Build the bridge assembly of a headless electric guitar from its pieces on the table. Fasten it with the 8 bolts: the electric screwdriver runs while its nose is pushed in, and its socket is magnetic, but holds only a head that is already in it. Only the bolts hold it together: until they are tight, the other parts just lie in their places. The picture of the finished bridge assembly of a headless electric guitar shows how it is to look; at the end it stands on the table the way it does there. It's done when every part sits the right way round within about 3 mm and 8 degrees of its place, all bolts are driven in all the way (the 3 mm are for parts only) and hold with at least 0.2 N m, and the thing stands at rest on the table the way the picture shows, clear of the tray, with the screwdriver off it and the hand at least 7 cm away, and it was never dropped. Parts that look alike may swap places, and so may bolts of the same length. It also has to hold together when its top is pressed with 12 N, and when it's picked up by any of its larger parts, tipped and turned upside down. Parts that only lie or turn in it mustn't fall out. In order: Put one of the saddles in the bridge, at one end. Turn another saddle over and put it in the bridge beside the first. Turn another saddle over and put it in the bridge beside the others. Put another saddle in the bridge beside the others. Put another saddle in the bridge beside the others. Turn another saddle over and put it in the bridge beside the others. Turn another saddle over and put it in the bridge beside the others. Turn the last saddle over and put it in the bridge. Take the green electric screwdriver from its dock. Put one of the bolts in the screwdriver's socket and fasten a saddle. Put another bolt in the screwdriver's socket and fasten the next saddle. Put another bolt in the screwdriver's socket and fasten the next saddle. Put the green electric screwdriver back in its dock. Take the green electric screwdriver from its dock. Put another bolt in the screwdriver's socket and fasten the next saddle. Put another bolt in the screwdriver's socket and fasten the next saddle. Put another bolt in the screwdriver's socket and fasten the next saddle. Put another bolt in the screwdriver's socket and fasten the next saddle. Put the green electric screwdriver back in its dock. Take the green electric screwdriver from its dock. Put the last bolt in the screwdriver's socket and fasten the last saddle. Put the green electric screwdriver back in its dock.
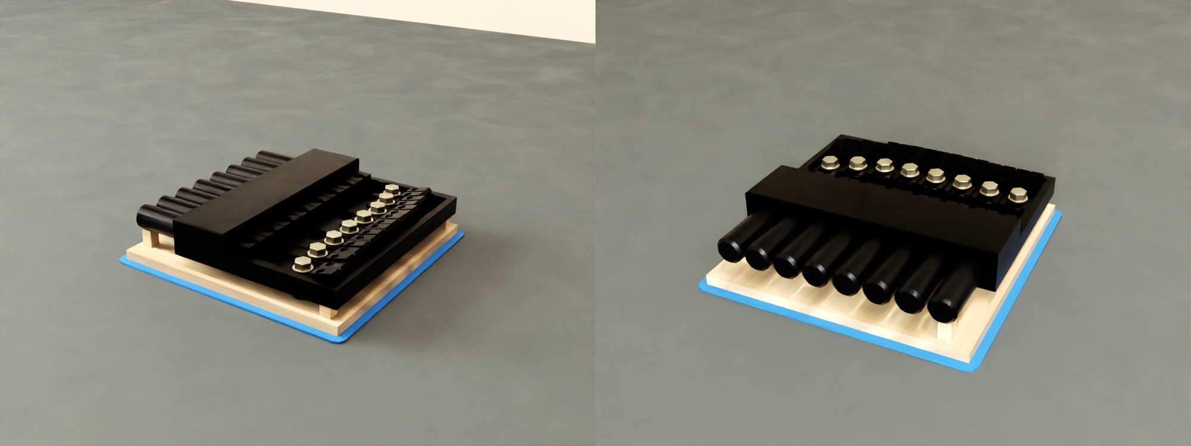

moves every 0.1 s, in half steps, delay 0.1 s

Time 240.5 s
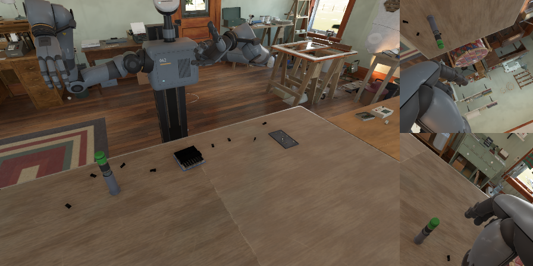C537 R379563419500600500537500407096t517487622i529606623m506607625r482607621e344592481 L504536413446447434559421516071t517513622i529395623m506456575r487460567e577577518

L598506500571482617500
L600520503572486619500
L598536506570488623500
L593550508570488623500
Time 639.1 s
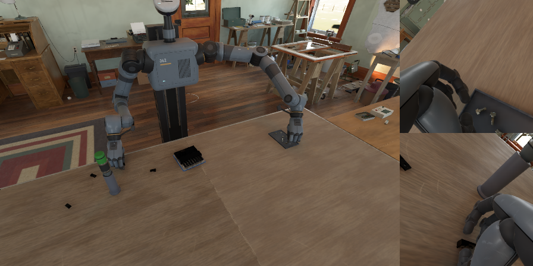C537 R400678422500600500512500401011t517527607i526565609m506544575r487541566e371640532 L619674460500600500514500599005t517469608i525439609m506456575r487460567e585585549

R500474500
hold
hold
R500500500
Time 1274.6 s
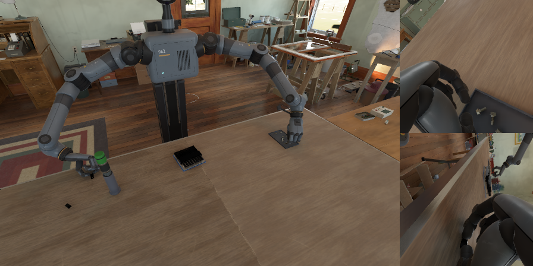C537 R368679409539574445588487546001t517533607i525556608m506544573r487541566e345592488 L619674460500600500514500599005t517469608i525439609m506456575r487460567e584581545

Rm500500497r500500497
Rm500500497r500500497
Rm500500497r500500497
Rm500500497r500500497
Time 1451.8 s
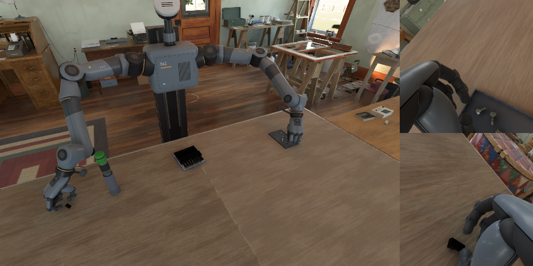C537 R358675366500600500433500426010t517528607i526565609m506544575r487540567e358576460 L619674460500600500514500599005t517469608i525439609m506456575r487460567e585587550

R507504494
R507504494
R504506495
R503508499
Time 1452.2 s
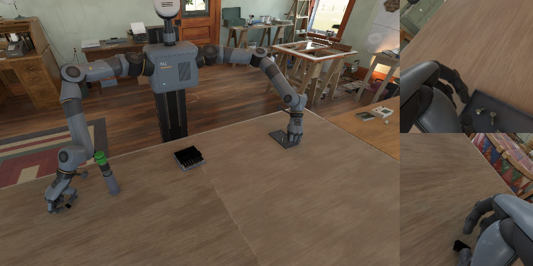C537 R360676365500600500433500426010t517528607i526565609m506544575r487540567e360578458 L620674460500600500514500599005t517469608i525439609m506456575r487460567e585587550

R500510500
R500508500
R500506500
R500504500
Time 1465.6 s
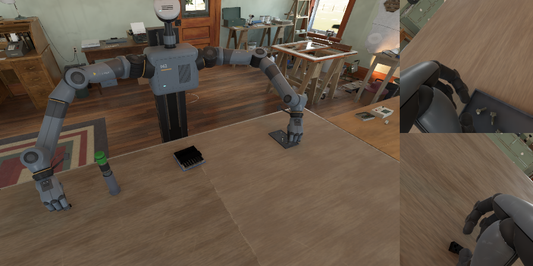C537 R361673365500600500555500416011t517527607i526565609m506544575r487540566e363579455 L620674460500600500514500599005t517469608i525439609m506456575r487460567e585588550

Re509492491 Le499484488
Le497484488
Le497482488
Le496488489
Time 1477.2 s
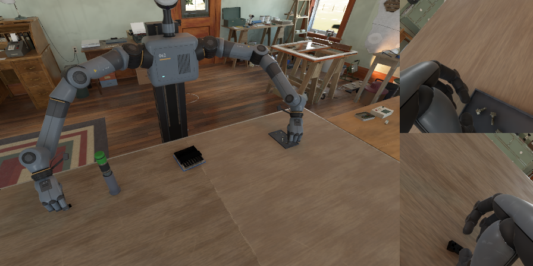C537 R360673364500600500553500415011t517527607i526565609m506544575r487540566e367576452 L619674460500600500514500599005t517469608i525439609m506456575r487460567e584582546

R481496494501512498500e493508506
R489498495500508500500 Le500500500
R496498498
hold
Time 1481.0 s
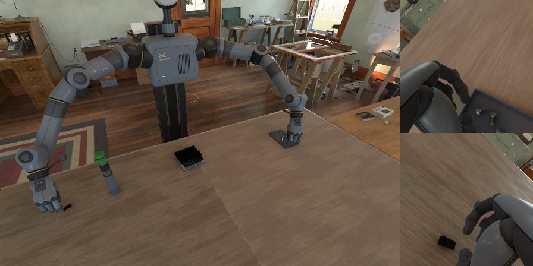C537 R357672363500600500546500411011t517527607i526565609m506544575r487540566e366577453 L619674460500600500514500599005t517469608i525439609m506456575r487460567e584582546

R508506506484498517500
R510504507481498522500
R514506508481498522500
R515504506482498521500
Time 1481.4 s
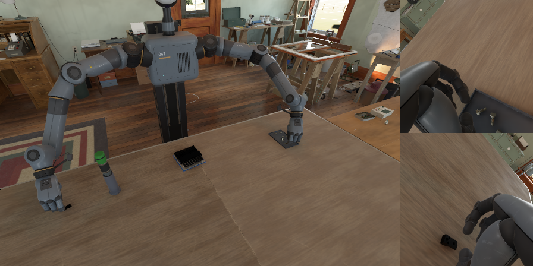C537 R358673364490599492547497412011t517527607i526565609m506544575r487540566e361574457 L619674460499600500514500599005t517469608i525439609m506456575r487460567e584582545

R512504507486498518500
R507500503488498517500
R506498501486498516500
R511500500484498517500
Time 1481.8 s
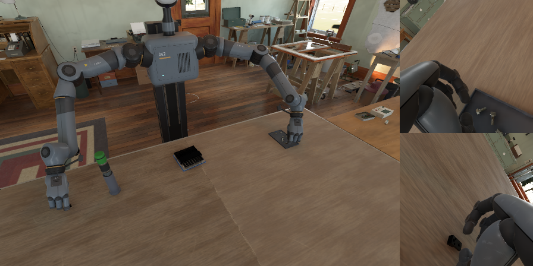C537 R360674365477595481549495413011t517527607i526565609m506544575r487540566e353579467 L619674460499600500514500599005t517469608i525439609m506456575r487460567e584582546

R511504505482498521500
R509504504479498523500
R508506506476498524500
R510506507476498524500e501574542
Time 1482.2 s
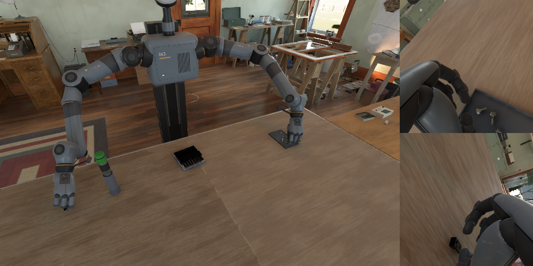C537 R362675365463588469552492415011t517527607i526565609m506544575r487540566e349592477 L620674460500600500514500599005t517469608i525439609m506456575r487460567e584582546

R511508505477498527500
R510506502483498519500
R505502502491500509500
hold
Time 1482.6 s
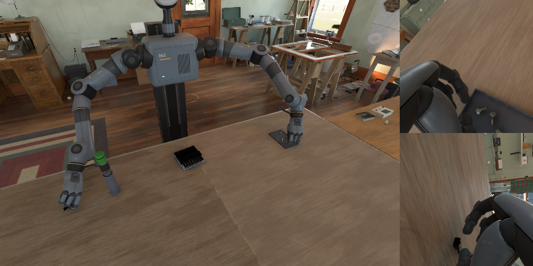C537 R363676366449574456554488417011t517527607i526565609m506544575r487540566e350606485 L620674460500600500514500599005t517469608i525439609m506456575r487460567e584582546

R503500499
hold
hold
hold
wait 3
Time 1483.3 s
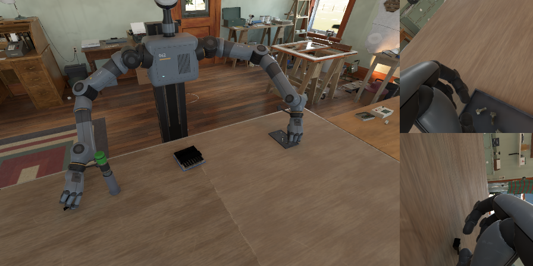C537 R363676366448573456554488417011t517527607i526565609m506544575r487540566e351607485 L619674460500600500514500599005t517469608i525439609m506456575r487460567e584582546

R500502500
R500504500
R500508500
R500510500
R500508500
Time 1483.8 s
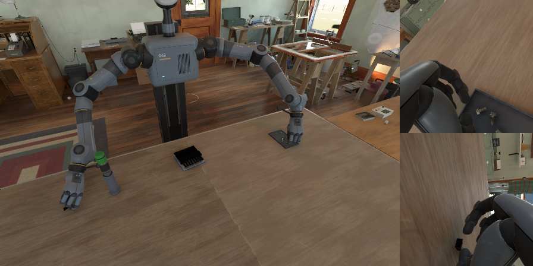C537 R363677366448573456554488417011t517527607i526565609m506544575r487540566e351608485 L619674460500600500514500599005t517469608i525439609m506456575r487460567e584582546

R500506500
R500504500
R500504500
R500504500
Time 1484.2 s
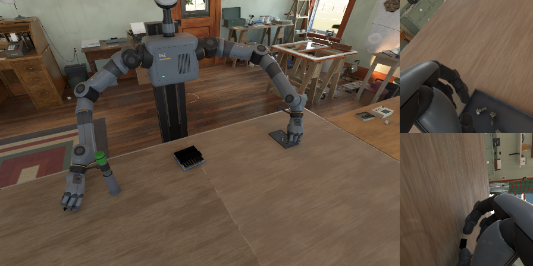C537 R363678366448573456554488417011t517527607i526565609m506544575r487540566e352609485 L619674460500600500514500599005t517469608i525439609m506456575r487460567e584582546

R502504501
R500500500
hold
hold
hold
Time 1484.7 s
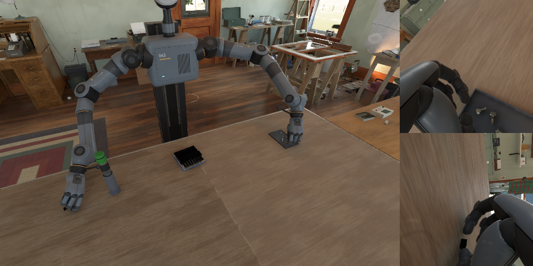C537 R363678366448573456554488417011t517527607i526565609m506544575r487540566e352609485 L620674460500600500514500599005t517469608i525439609m506456575r487460567e584582546

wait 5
Ri500501500
hold
Rt500503501i500497500
R502500501t500504501i500495500
Rt500504500
Rt500503500i500495500
Ri500495500
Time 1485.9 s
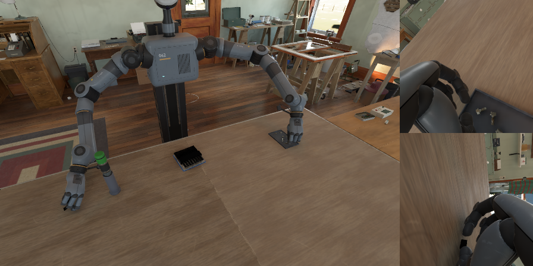C537 R363678366448573456554488417006t517531608i525561609m506544575r487540566e352609485 L620674460500600500514500599005t517469608i525439609m506456575r487460567e584582546

Ri500495500
Rt500503500i500495500
Rt500504500i500495500
Rt500500499i500499499
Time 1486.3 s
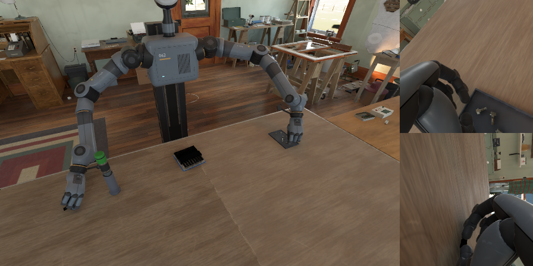C537 R363678366448573456554488417001t517532608i525556609m506544575r487540566e352609485 L620674460500600500514500599005t517469608i525439609m506456575r487460567e584582546

Rt501503498i500497497m500500498r500501499
Rt501504497i500496496m500500497r500500497
Rt501504498
Rt501505498i500495498m500500497r500500497
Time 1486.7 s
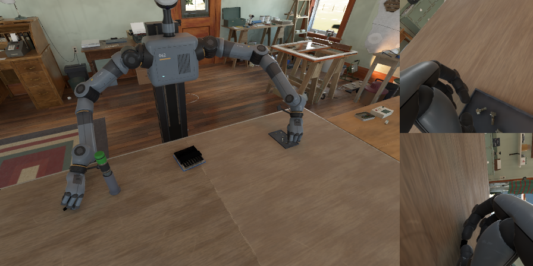C537 R363678366448573456554488417001t517533607i525556609m506544573r487540565e352609485 L620674460500600500514500599005t517469608i525439609m506456575r487460567e584582546

Rm500500497r500500497
Rm500500497r500500497
Rm500500497r500500497
Rm500500497r500500497
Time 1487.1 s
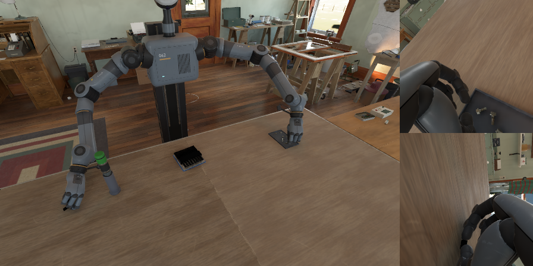C537 R363678366448573456554488417001t517533607i525556609m506544569r487540561e352609485 L620674460500600500514500599005t517469608i525439609m506456575r487460567e584582546

Rm500500497
Rm500500497r500501498
Rm500500497
Rm500501498
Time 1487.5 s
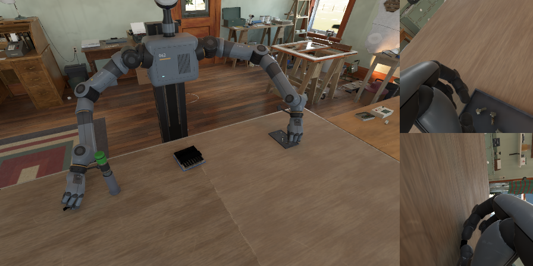C537 R363678366448573456554488417001t517533607i525556609m506544566r487540558e352609485 L620674460500600500514500599005t517469608i525439609m506456575r487460567e584582546

Rr500501499
hold
Rr500501499
hold
hold
hold
hold
hold
hold
hold
hold
hold
hold
hold
hold
Ri500495497
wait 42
Rt501505499
hold
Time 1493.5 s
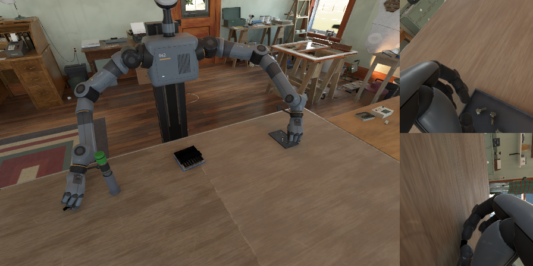C537 R363678366448573456554488417001t517533607i525556609m506545564r486542556e352609485 L620674460500600500514500599005t517469608i525439609m506456575r487460567e584582546

Ri500494497
hold
hold
hold
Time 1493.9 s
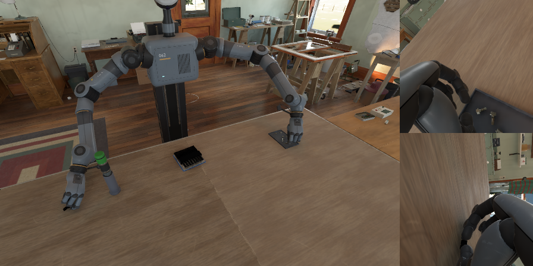C537 R363678366448573456554488417001t517533608i525555609m506545564r486542556e352609485 L620674460500600500514500599005t517469608i525439609m506456575r487460567e584582546

hold
hold
Rt502505498
hold
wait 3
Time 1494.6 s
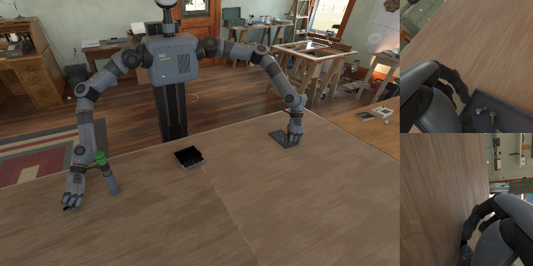C537 R363678366448573456554488417001t517533608i525555609m506545564r486542556e352609485 L620674460500600500514500599005t517469608i525439609m506456575r487460567e584582546

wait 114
Ri500495497
hold
hold
hold
hold
hold
hold
hold
hold
hold
hold
hold
hold
hold
hold
hold
hold
hold
hold
hold
hold
hold
hold
hold
hold
hold
hold
hold
hold
hold
hold
hold
hold
hold
hold
hold
hold
hold
hold
hold
hold
hold
hold
hold
hold
hold
hold
hold
hold
hold
hold
hold
Rt502505497
hold
hold
Rt502505498
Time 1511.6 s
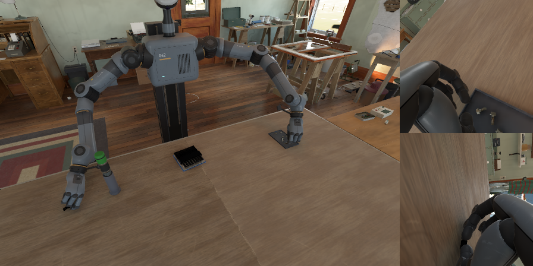C537 R363678366448573456554488417001t517533608i525555609m506545564r486542556e352609485 L620674460500600500514500599005t517469608i525439609m506456575r487460567e584582546

hold
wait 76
Rt501505499
hold
hold
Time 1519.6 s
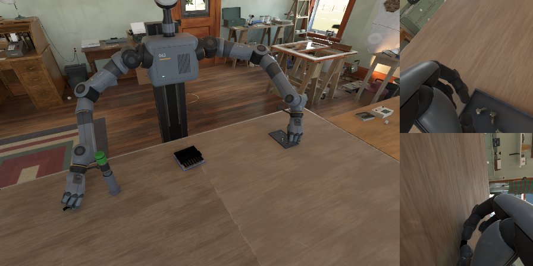C537 R363678366448573456554488417001t517533608i525555609m506545564r486542556e352609485 L620674460500600500514500599005t517469608i525439609m506456575r487460567e584582546

hold
Ri500494496
hold
hold
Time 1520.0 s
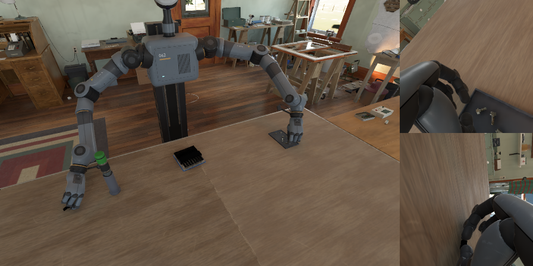C537 R363678366448573456554488417001t517533608i525555609m506545564r486542556e352609485 L620674460500600500514500599005t517469608i525439609m506456575r487460567e584582546

Rt502505498
hold
hold
hold
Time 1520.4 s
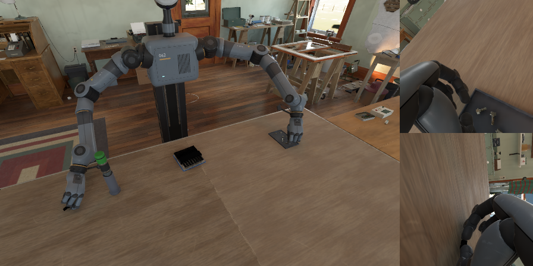C537 R363678366448573456554488417001t517532608i525555609m506545564r486542556e352609485 L620674460500600500514500599005t517469608i525439609m506456575r487460567e584582546

Ri500495497
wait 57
Ri500495498
hold
hold
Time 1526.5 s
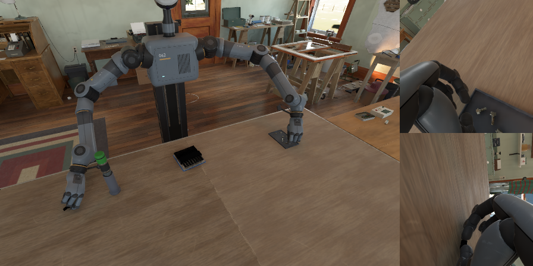C537 R363678366448573456554488417001t517533608i525555609m506545564r486542556e352609485 L620674460500600500514500599005t517469608i525439609m506456575r487460567e584582546

Rt502505497
hold
hold
Rt501505498
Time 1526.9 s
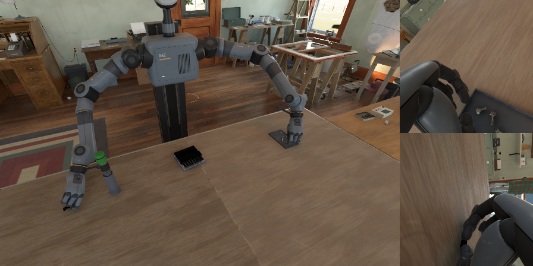C537 R363678366448573456554488417001t518533608i525555609m506545564r486542556e352609485 L620674460500600500514500599005t517469608i525439609m506456575r487460567e584582546

hold
hold
hold
Ri500495497
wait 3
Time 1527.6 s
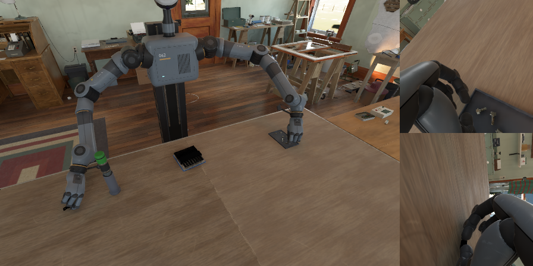C537 R363678366448573456554488417001t518533608i525555609m506545564r486542556e352609485 L620674460500600500514500599005t517469608i525439609m506456575r487460567e584582546

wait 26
Ri500495496
hold
hold
hold
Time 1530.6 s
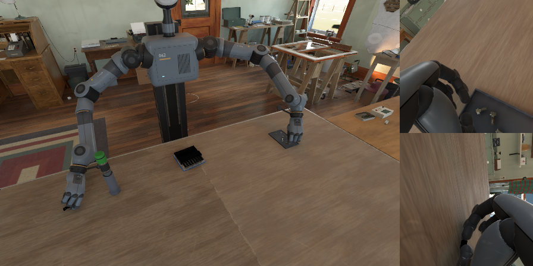C537 R363678366448573456554488417001t517533607i525556609m506545564r486542556e352609485 L620674460500600500514500599005t517469608i525439609m506456575r487460567e584582546

hold
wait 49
Rt501504499
hold
hold
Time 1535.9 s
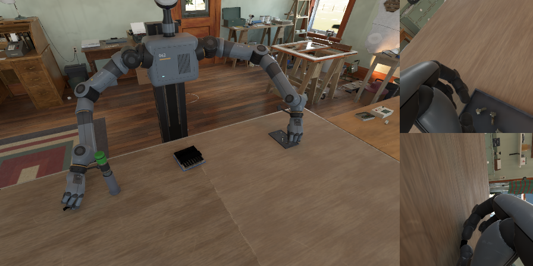C537 R363678366448573456554488417001t517533608i525556609m506545564r486542556e352609485 L620674460500600500514500599005t517469608i525439609m506456575r487460567e584582546

hold
Rt501505498
hold
hold
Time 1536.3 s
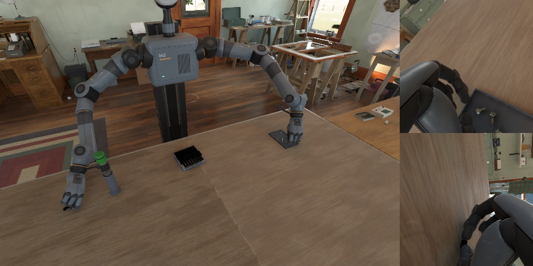C537 R363678366448573456554488417001t517532608i525555609m506545564r486542556e352609485 L620674460500600500514500599005t517469608i525439609m506456575r487460567e584582546

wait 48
Ri500495497
hold
hold
Ri500495498
hold
hold
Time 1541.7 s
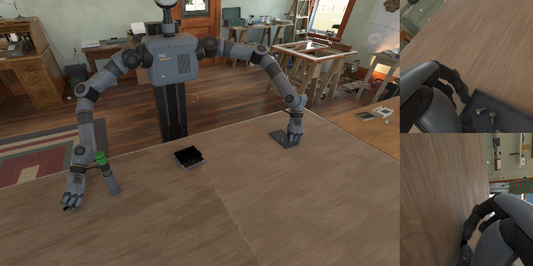C537 R363678366448573456554488417001t517532608i525555609m506545564r486542556e352609485 L620674460500600500514500599005t517469608i525439609m506456575r487460567e584582546

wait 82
Ri499495497
hold
hold
hold
hold
hold
hold
hold
hold
hold
hold
hold
hold
hold
hold
hold
hold
hold
hold
hold
hold
hold
hold
hold
hold
hold
hold
hold
hold
hold
hold
hold
hold
hold
hold
hold
hold
hold
hold
hold
hold
hold
hold
hold
hold
hold
hold
hold
hold
hold
hold
hold
hold
hold
hold
hold
hold
hold
hold
hold
hold
hold
hold
hold
hold
hold
hold
hold
hold
hold
hold
hold
hold
hold
hold
hold
hold
hold
hold
hold
hold
hold
Rt502505499
hold
hold
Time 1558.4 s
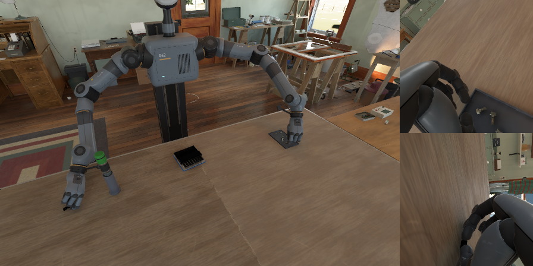C537 R363678366448573456554488417001t517532608i525555609m506545564r486542556e352609485 L620674460500600500514500599005t517469608i525439609m506456575r487460567e584582546

hold
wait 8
Rt501505498
hold
hold
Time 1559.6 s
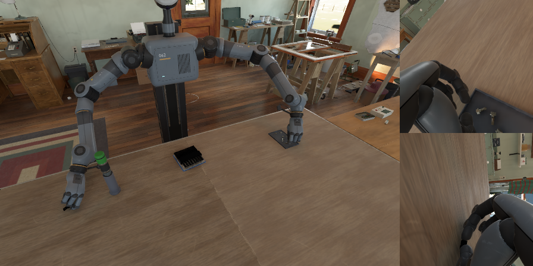C537 R363678366448573456554488417001t518532608i525555609m506545564r486542556e352609485 L620674460500600500514500599005t517469608i525439609m506456575r487460567e584582546

hold
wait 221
Rt502505497
hold
hold
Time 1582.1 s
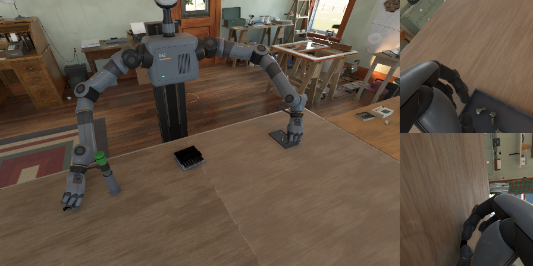C537 R363678366448573456554488417001t517532608i525555609m506545564r486542556e352609485 L620674460500600500514500599005t517469608i525439609m506456575r487460567e584582546

hold
R500500500
hold
hold
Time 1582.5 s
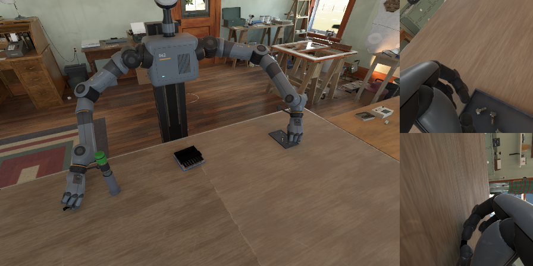C537 R363678366448573456554488417001t518532607i525555609m506545564r486542556e352609485 L620674460500600500514500599005t517469608i525439609m506456575r487460567e584582546

hold
hold
hold
hold
hold
hold
Rt501505498
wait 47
Rt501505499
hold
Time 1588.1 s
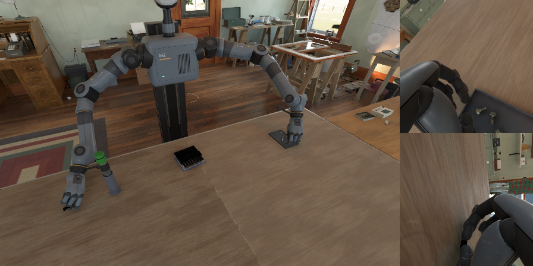C537 R363678366448573456554488417001t518532607i525555609m506545564r486542556e352609485 L620674460500600500514500599005t517469608i525439609m506456575r487460567e584582546

hold
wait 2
Rt501505498
hold
hold
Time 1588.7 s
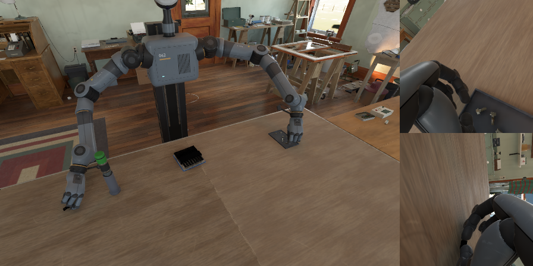C537 R363678366448573456554488417001t517532608i525555609m506545564r486542556e352609485 L620674460500600500514500599005t517469608i525439609m506456575r487460567e584582546

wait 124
Rt500505498
hold
hold
hold
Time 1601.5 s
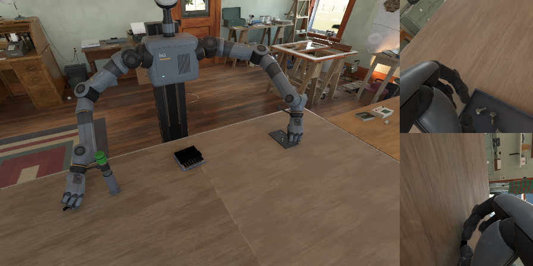C537 R363678366448573456554488417001t517532608i525555609m506545564r486542556e352609485 L620674460500600500514500599005t517469608i525439609m506456575r487460567e584582546

hold
hold
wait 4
Rt502505498
hold
